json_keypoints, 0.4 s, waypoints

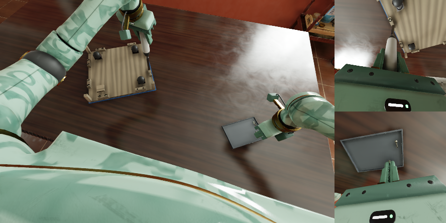R 394 -269 790, 0 1 -100, 61 -79 0, 3. L 584 242 944, 31 -5 -95, 17 99 0, 30. Base. Camera 138 18 1320, 42 13 -90, 29 -96 0
{"right": {"points": [393.1, -269.6, 910.3, 386.8, -260.0, 790.3, 400.6, -277.8, 790.3]}, "left": {"points": [546.4, 248.1, 1058.2, 588.0, 266.2, 944.4, 579.7, 217.3, 944.4]}, "base": [0.0, 0.0, 0.000]}

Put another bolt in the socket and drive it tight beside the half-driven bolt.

{"right": {"points": [393.1, -269.4, 910.2, 385.9, -258.8, 790.3, 401.5, -278.9, 790.2]}, "left": {"points": [548.5, 246.0, 1058.8, 587.4, 249.6, 944.9, 584.1, 229.9, 944.9]}}
